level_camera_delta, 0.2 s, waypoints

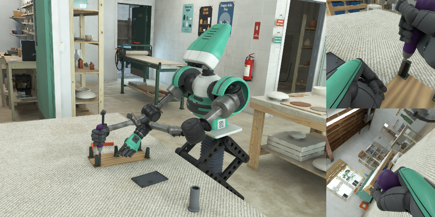R -240 497 1355, 69 -12 -71, -72 -9 -68, 0, tips 35 62 103, 20 35 71, 5 36 68, -10 32 63, -22 31 60. L -200 632 1446, -64 76 2, 3 0 100, 0, tips 21 -44 81, 17 -47 124, 6 -43 74, -10 -40 66, -22 -39 60. Base. Camera 686, 1 25 97, 100 -5 0

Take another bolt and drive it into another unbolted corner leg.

R503506509495500502500t499503499i501510483m501509489r499511491l499511488 L500500500t500500500i500498501m501500500r500500500 B500500500
